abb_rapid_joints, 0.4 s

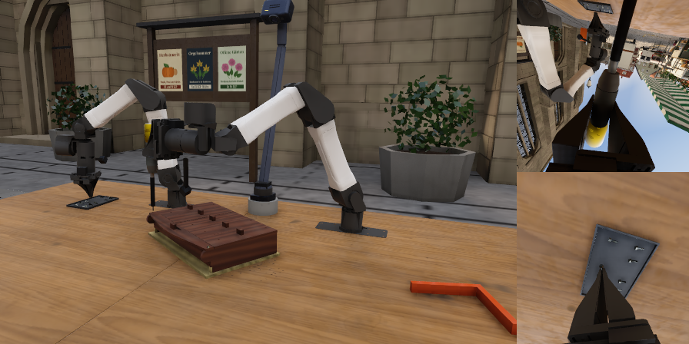R joints -68 10 115 52 89 -96, 141 -611 29, 4 -4 -100, -47 88 -5, 2. L joints 48 26 96 -33 34 0, 321 -198 226, -24 -97 1, 97 -24 2, 29. Camera 1119 433 368, -91 -37 -19, -38 93 1
T_ROB_R: MoveAbsJ [-68.4,10.2,114.8,52.1,88.7,-96.2], vmax, fine, tool0;
T_ROB_R: g_MoveTo 1.9;
T_ROB_L: MoveAbsJ [47.7,25.5,96.0,-32.9,33.9,0.2], vmax, fine, tool0;
T_ROB_L: g_MoveTo 29.2;

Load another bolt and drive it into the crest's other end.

T_ROB_R: MoveAbsJ [-62.6,5.3,116.0,53.1,79.3,-73.1], vmax, fine, tool0;
T_ROB_R: g_MoveTo 0.0;
T_ROB_L: g_MoveTo 24.3;
